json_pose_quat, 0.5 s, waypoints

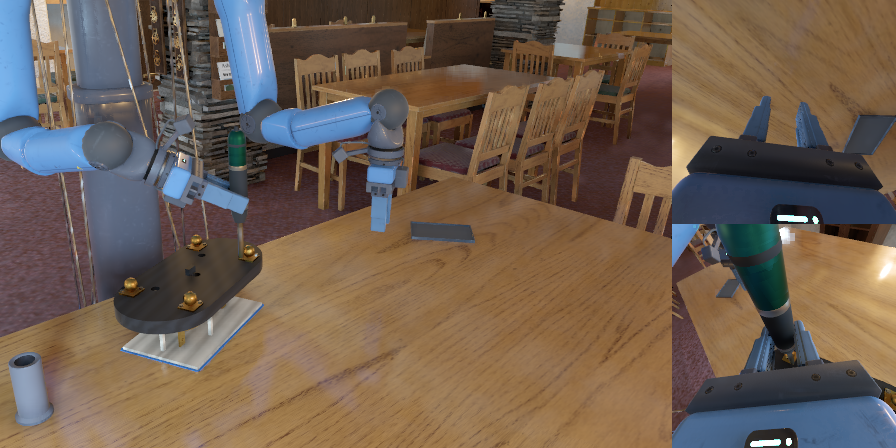R 418 38 213, 38 82 -44, 91 -42 0, 30. L 439 340 117, 0 -1 -100, -64 77 -1, 37. Base. Camera 1291 -403 573, -74 55 -38, 58 81 3
{"right": {"position": [0.418, 0.038, 0.213], "rotation": [0.285, -0.714, -0.457, -0.448], "gripper": 0.030}, "left": {"position": [0.439, 0.340, 0.117], "rotation": [0.001, -0.339, 0.941, -0.005], "gripper": 0.037}, "base": [0.000, 0.000, 0.000]}

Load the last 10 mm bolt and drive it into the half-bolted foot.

{"right": {"position": [0.419, 0.039, 0.205], "rotation": [0.283, -0.716, -0.458, -0.444], "gripper": 0.000}, "left": {"position": [0.440, 0.340, 0.117], "rotation": [0.000, -0.339, 0.941, -0.005]}}
